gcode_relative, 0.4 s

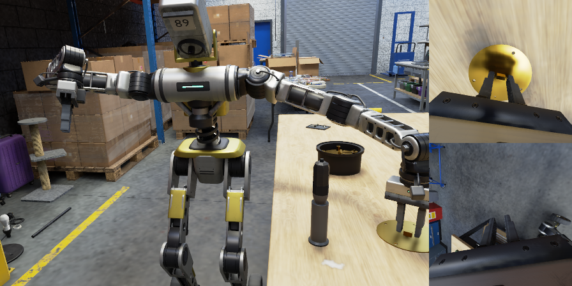R 409 -299 275, 42 0 -91, -78 -50 -37, 19. L 422 606 21, 0 -1 -100, -51 -86 0, 28. Base. Camera 1184 308 467, -94 -21 -28, -20 98 -6

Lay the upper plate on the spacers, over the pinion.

T2 G91 G1 X-0.7 Y-0.2 Z-2.9
